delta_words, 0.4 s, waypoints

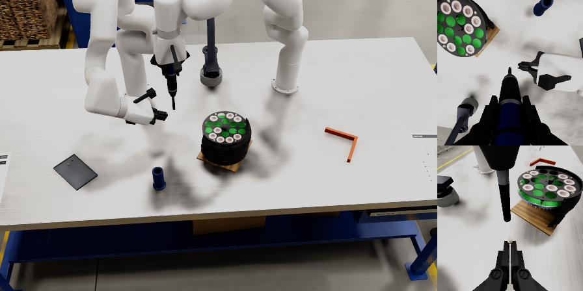R -197 1189 1182, 81 52 29, 31 3 -95, 2. L -145 985 1200, -1 100 0, -94 -1 -34, 34. Camera 1337, 1 75 66, 100 -2 0

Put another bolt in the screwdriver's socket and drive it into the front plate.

R right 25 up 1 away 9 tipnear 2 ccw 1 tipright 2 close 2 L up 2 close 34
